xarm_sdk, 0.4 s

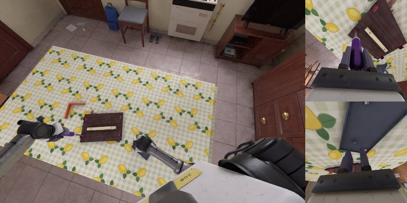R 260 60 46, 17 24 -96, -82 57 0, 22. L 511 406 207, 2 0 -100, 12 -99 0, 29. Base. Camera 209 -27 876, 32 -17 -93, -48 -88 0
right.set_servo_cartesian([259.8, 59.9, 45.5, 180.0, 17.1, -124.7])
right.set_gripper_position(195)
left.set_servo_cartesian([510.5, 406.1, 207.4, 179.9, -0.9, 6.9])
left.set_gripper_position(259)
base.move(0.0, 0.0, 0.0)

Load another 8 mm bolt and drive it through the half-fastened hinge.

right.set_servo_cartesian([260.3, 60.7, 43.5, 180.0, 17.1, -124.7])
right.set_gripper_position(78)
left.set_servo_cartesian([510.9, 405.8, 207.9, 179.9, -0.8, 6.9])
left.set_gripper_position(0)
base.move(0.1, 0.1, 0.0)
